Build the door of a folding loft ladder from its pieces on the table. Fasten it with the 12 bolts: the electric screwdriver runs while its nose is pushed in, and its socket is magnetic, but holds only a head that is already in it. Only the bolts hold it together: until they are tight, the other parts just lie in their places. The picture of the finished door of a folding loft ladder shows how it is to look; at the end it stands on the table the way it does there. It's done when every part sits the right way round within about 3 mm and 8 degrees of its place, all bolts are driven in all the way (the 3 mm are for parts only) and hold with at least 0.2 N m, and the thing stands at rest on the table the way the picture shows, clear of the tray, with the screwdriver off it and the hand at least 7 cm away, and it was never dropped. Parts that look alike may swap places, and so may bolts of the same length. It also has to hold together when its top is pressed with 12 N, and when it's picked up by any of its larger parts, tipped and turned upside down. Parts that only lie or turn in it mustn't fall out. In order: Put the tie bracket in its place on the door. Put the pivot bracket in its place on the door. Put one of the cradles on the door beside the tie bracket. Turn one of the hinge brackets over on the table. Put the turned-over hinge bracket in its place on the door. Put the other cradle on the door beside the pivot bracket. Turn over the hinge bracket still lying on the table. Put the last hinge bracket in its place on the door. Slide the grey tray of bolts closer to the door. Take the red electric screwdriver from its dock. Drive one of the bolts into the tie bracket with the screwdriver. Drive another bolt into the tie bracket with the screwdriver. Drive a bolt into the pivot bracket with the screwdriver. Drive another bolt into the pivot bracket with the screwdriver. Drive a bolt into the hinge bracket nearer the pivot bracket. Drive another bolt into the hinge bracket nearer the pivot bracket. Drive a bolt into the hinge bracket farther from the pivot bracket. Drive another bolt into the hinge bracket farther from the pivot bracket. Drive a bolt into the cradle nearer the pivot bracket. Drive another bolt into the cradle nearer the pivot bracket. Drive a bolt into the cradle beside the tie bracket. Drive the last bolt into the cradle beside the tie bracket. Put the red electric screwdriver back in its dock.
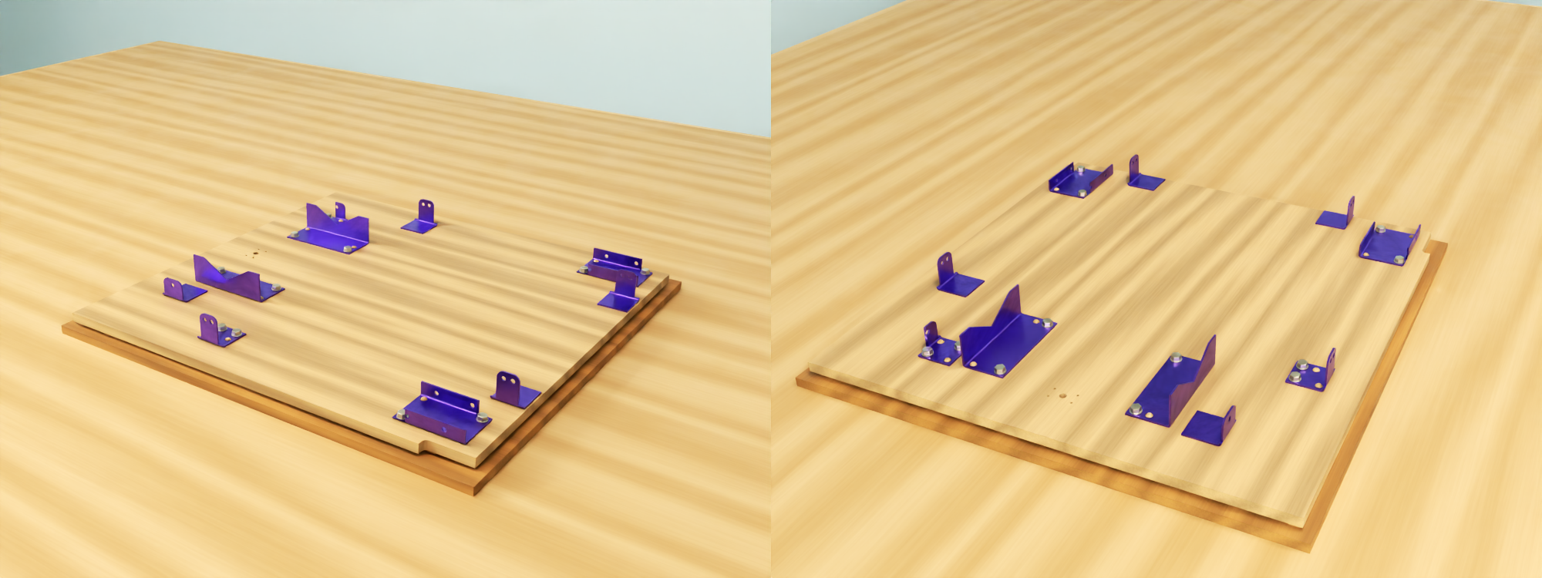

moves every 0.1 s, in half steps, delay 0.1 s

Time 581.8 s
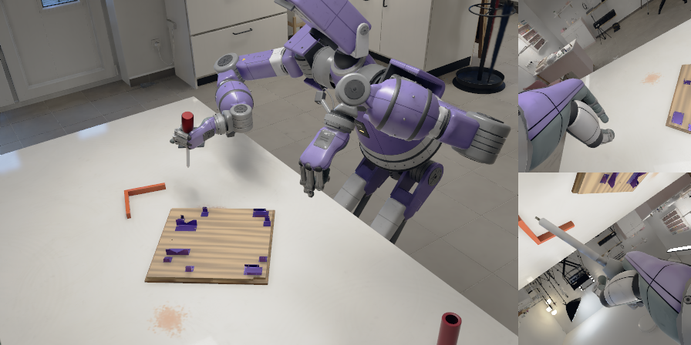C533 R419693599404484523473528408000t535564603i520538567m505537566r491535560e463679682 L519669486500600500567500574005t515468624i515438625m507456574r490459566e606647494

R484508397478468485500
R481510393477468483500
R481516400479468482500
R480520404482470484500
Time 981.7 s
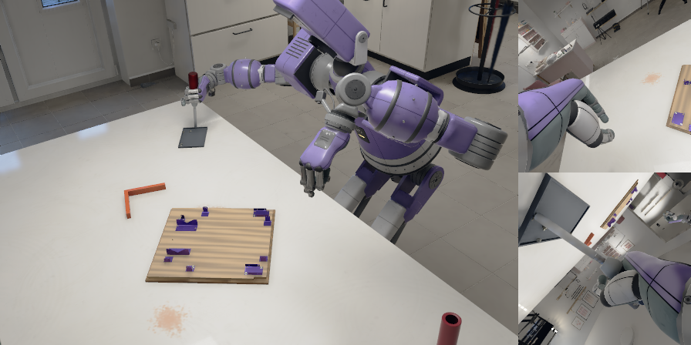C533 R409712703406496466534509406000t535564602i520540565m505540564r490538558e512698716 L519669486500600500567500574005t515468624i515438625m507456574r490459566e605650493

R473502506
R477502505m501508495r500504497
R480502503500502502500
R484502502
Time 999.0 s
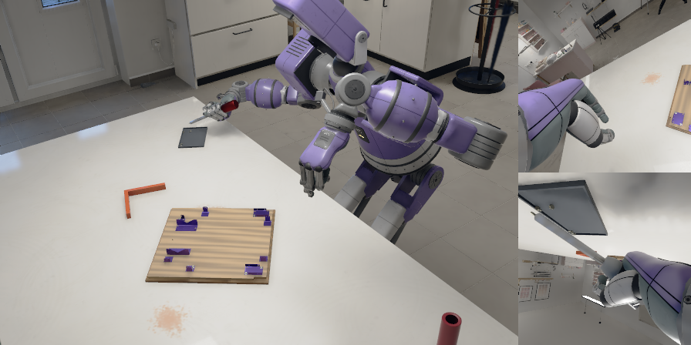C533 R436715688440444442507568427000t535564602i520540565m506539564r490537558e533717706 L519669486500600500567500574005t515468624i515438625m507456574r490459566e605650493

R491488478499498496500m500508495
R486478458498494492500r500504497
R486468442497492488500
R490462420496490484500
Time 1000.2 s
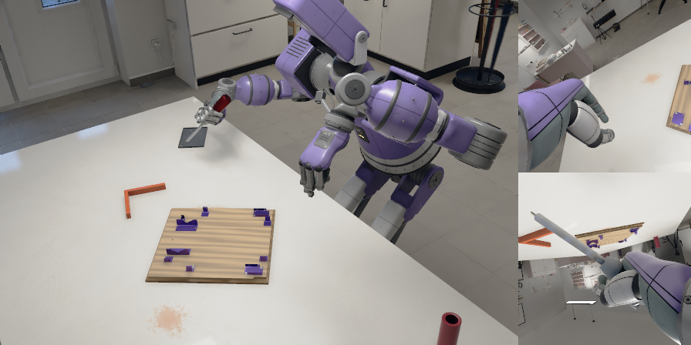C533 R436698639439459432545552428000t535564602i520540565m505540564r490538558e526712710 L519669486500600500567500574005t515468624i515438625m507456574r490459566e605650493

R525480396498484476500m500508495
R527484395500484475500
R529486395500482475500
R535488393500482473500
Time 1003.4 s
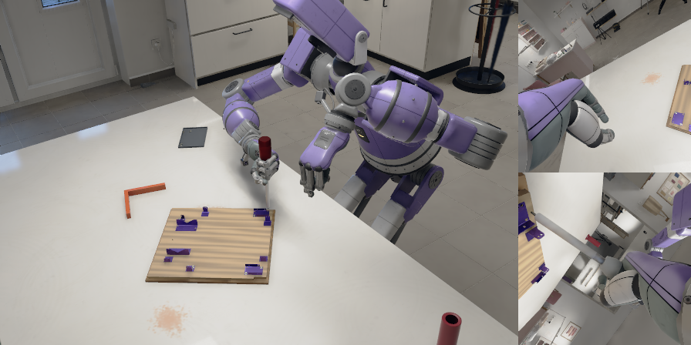C533 R484706552465502406594502465000t535564602i521540565m505540564r490538558e468702679 L519669486500600500567500574005t515468624i515438625m507456574r490459566e605650493

hold
Ri501506493
hold
hold
Rm499508495r499504497
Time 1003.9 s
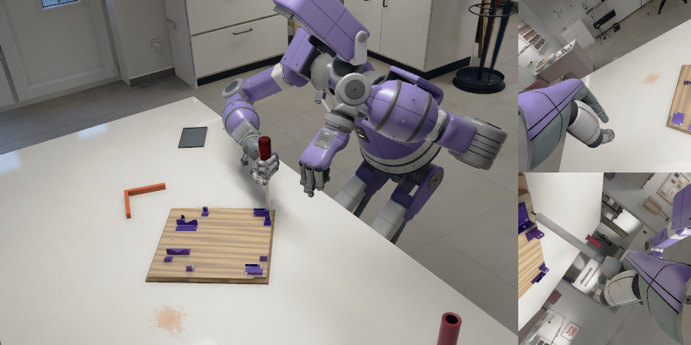C533 R484706552465502406594502465000t535564602i521540565m506540564r490537558e468702679 L519669486500600500567500574005t515468624i515438625m507456574r490459566e605650493

hold
hold
Ri500507493
hold
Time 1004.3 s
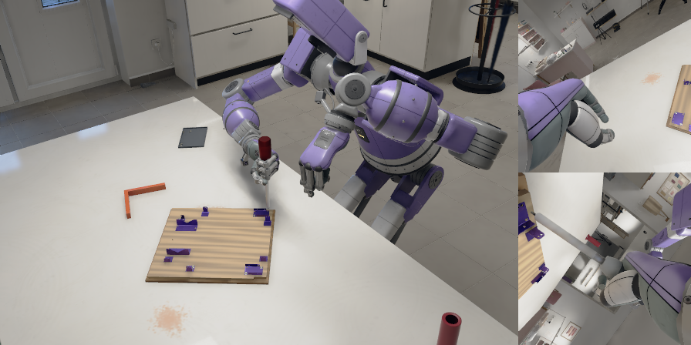C533 R484706552465502406594502465000t535564602i521540565m505540564r490537558e468702679 L519669486500600500567500574005t515468624i515438625m507456574r490459566e605650493

hold
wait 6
Rr500504497
hold
hold
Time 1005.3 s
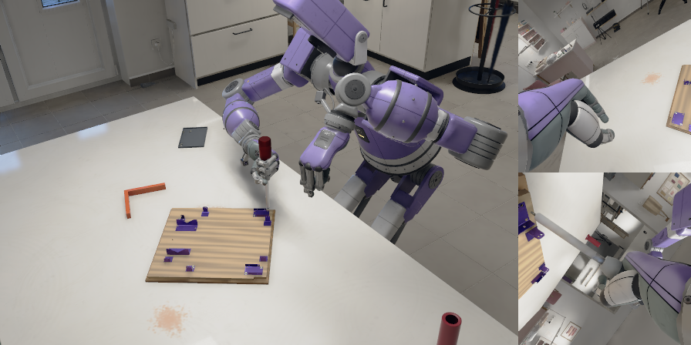C533 R484706552465502406594502465000t535564602i520540565m505540564r490538558e468702679 L519669486500600500567500574005t515468624i515438625m507456574r490459566e605650493

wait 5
Rm501508496
hold
hold
hold
hold
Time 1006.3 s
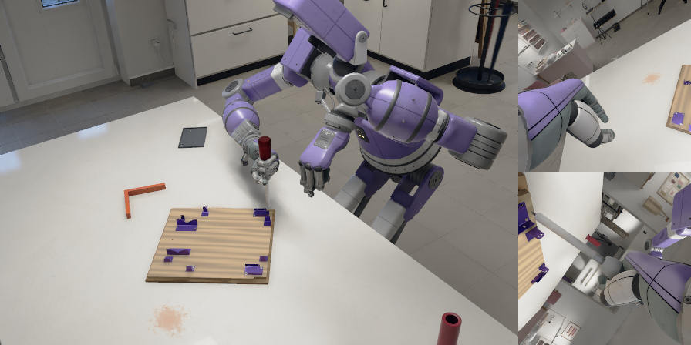C533 R484706552465502406594502465000t535564602i520540565m506540565r490538558e468702679 L519669486500600500567500574005t515468624i515438625m507456574r490459566e605650493

hold
Rm499508495
R499502502
R499508502502500500500
R498510500
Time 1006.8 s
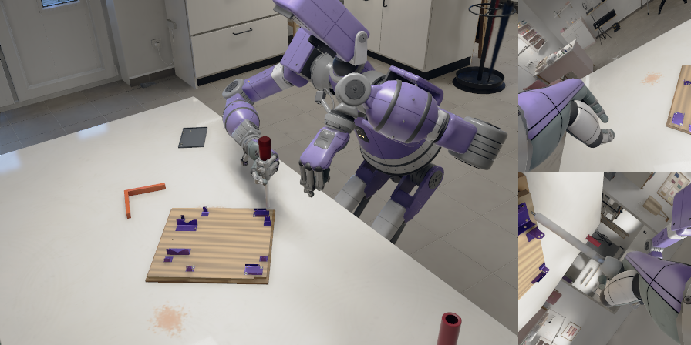C533 R484706552465502406594502465000t535564602i520540565m505540565r490538558e469702679 L519669486500600500567500574005t515468624i515438625m507456574r490459566e605650493

R498510500
R498508500502500500500
R499506502
hold
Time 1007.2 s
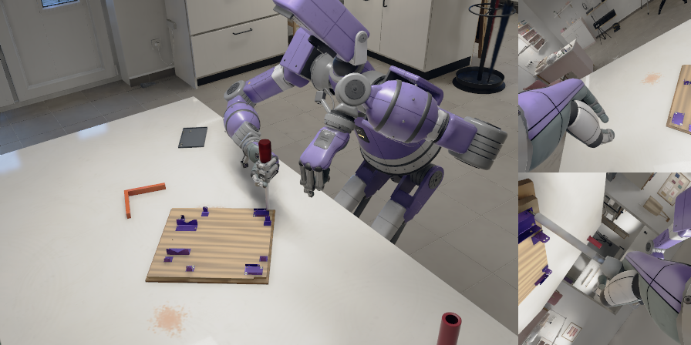C533 R484708552465503406594503465000t535564602i520540565m505540565r490538558e470704679 L519669486500600500567500574005t515468624i515438625m507456574r490459566e605650493

R499504502
R498504500
R500504500i501506493
R500502502
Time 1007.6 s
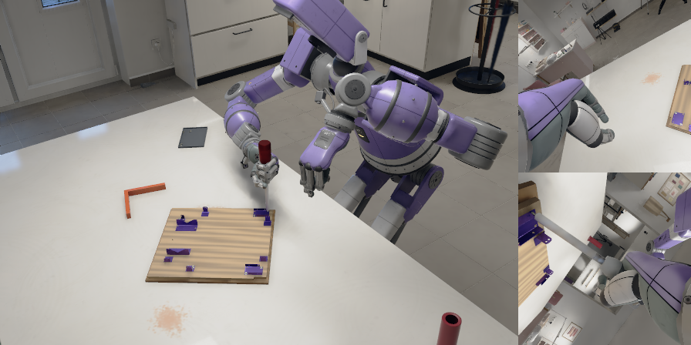C533 R484709552465503406594503465000t535564602i520540565m505540565r490538558e470704679 L519669486500600500567500574005t515468624i515438625m507456574r490459566e605650493

Rr499503497
hold
R498500500
hold
hold
Rm501508495
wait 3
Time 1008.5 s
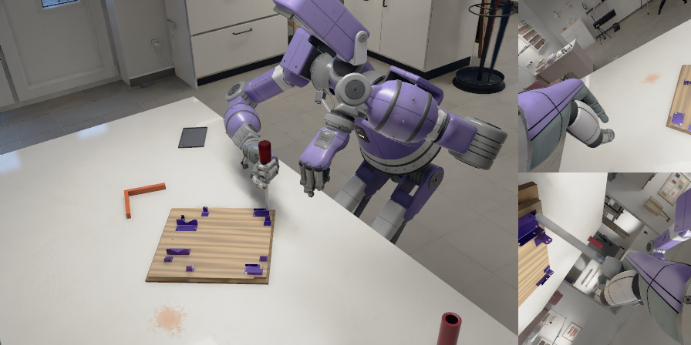C533 R484709552465503406594503465000t535564602i521540565m506540564r490538558e471705679 L519669486500600500567500574005t515468624i515438625m507456574r490459566e605650493

hold
R500508502r500503497
R500516502m499508495
R500520500
R500522500
R500514500
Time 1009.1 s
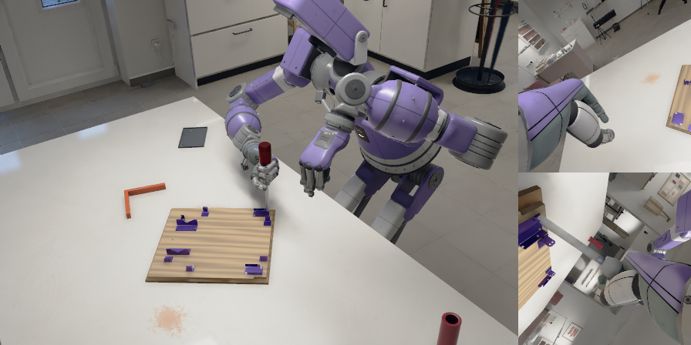C533 R484711552465503406594503465000t535564602i520540565m505540564r490538558e472706679 L519669486500600500567500574005t515468624i515438625m507456574r490459566e605650493

R500512500i501507494
R502510500
R502508501r500504497
R504506501
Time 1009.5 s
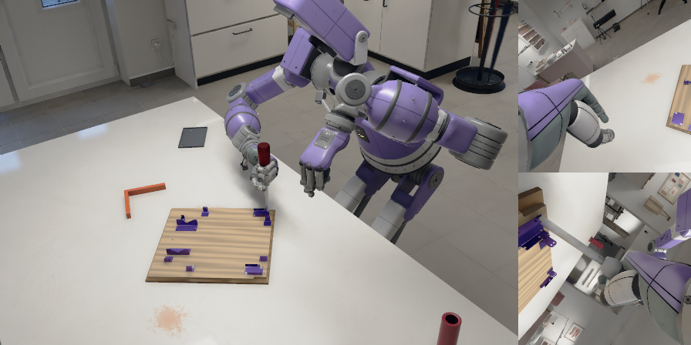C533 R483711552465505406594502465000t535564602i520540565m505540564r490537558e471706679 L519669486500600500567500574005t515468624i515438625m507456574r490459566e605650493

hold
hold
R502508500m501507495
hold
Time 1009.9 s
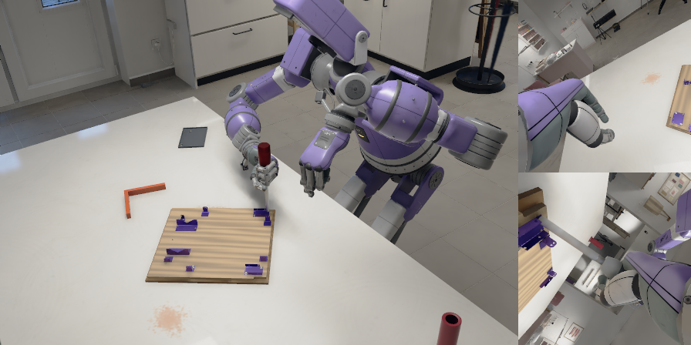C533 R484711552465504406594502465000t535564602i521541565m505540564r490538558e472706679 L519669486500600500567500574005t515468624i515438625m507456574r490459566e605650493

Ri500506493
hold
hold
R502508501
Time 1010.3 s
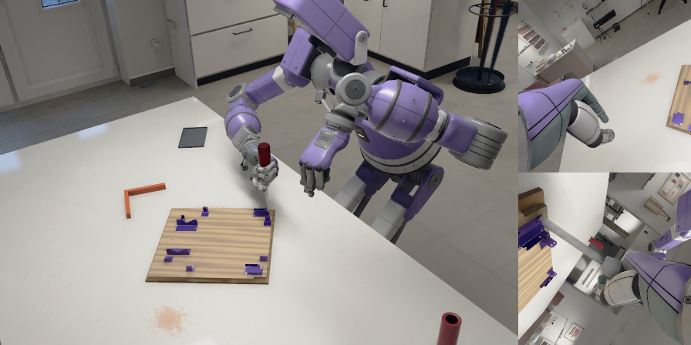C533 R484712552465504406594502465000t535564602i520541565m506540564r490538558e472706679 L519669486500600500567500574005t515468624i515438625m507456574r490459566e605650493

hold
hold
R502508500
hold
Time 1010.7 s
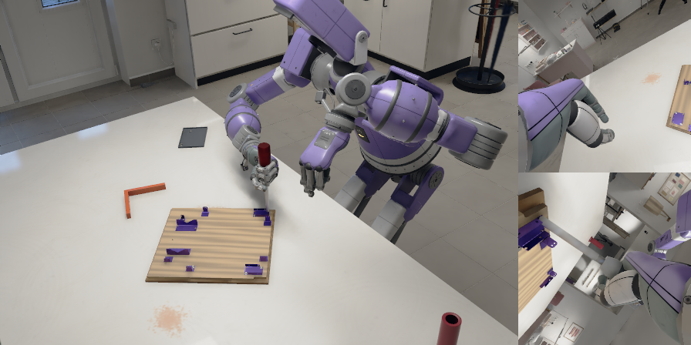C533 R484712553465504406594502465000t535564602i520540565m506540564r490538558e472706679 L519669486500600500567500574005t515468624i515438625m507456574r490459566e605650493

R502510500m500508495
Ri501506492r500504498
hold
hold
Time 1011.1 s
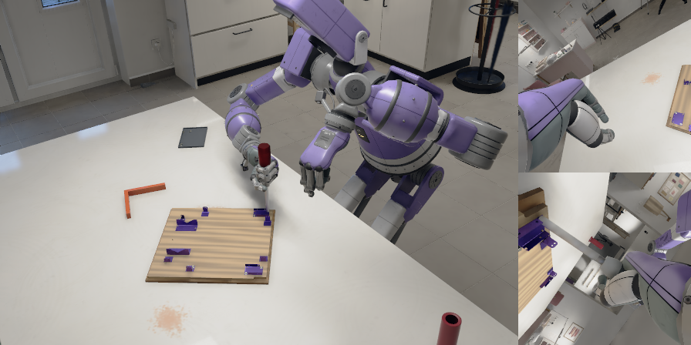C533 R484712552465504406594502465000t535564602i520540565m506540564r490538558e472707679 L519669486500600500567500574005t515468624i515438625m507456574r490459566e605650493

hold
hold
hold
Rm499507495r500503497
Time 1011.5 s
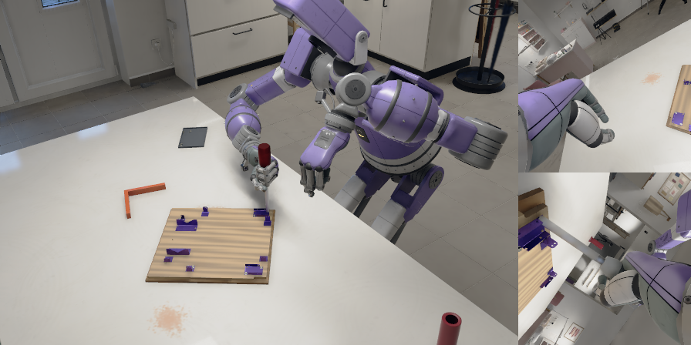C533 R484712552465504406594502465000t535564602i520540565m506540565r490538559e472707679 L519669486500600500567500574005t515468624i515438625m507456574r490459566e605650493

hold
hold
hold
hold
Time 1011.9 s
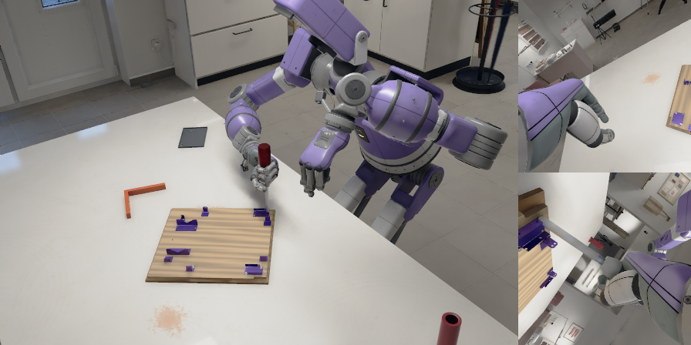C533 R484712552465504406594502465000t535564602i520540565m505540564r490538558e472707679 L519669486500600500567500574005t515468624i515438625m507456574r490459566e605650493

Ri501506493
Rm501508495e504504501
hold
Rr499503497
hold
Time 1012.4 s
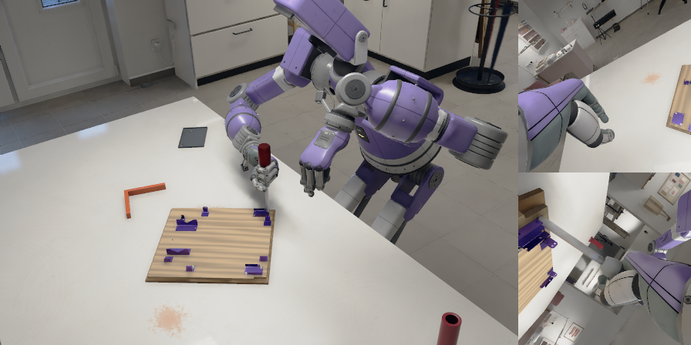C533 R484712552465504406594502465000t535564602i521540565m506540564r490537558e472706679 L519669486500600500567500574005t515468624i515438625m507456574r490459566e605650493

hold
hold
Rr500504497
hold
hold
hold
hold
hold
hold
Rm500508495
hold
hold
hold
hold
Rr500504498
hold
hold
hold
hold
hold
hold
hold
hold
Rr499504497
hold
hold
hold
hold
Ri500506493
Rr500504497
hold
hold
hold
hold
hold
hold
hold
hold
hold
Ri501506493m499508495
hold
hold
Rm500508495
hold
Rm501508495
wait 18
Ri501506493
Rr500504496
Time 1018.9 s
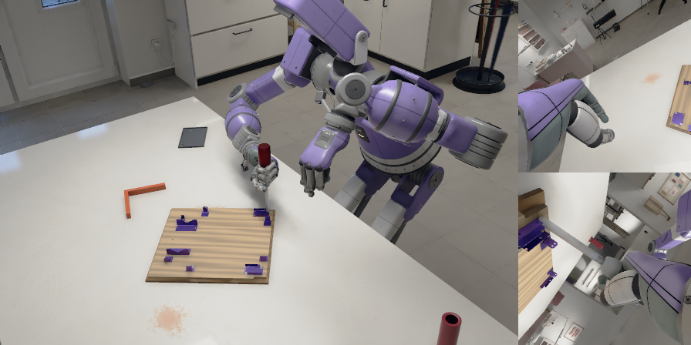C533 R484712552465504406594502465000t535564602i520540565m505540564r490538558e472706679 L519669486500600500567500574005t515468624i515438625m507456574r490459566e605650493

hold
hold
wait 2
R502498501r500504497e499498502
R502460501
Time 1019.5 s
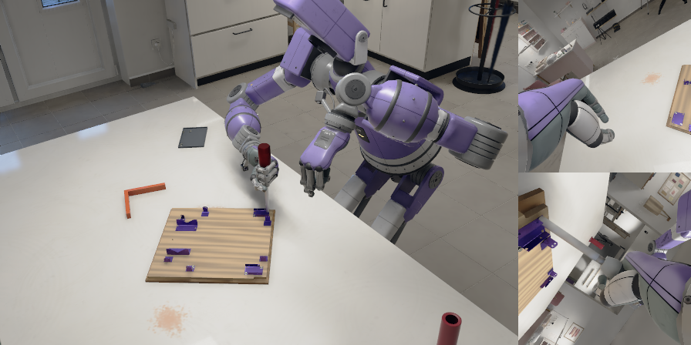C533 R484712552465504406594502465000t535564602i520540565m505540564r490537558e472706679 L519669486500600500567500574005t515468624i515438625m507456574r490459566e605650493

R502426501e452426497
R500428502
R500460500
R501482498
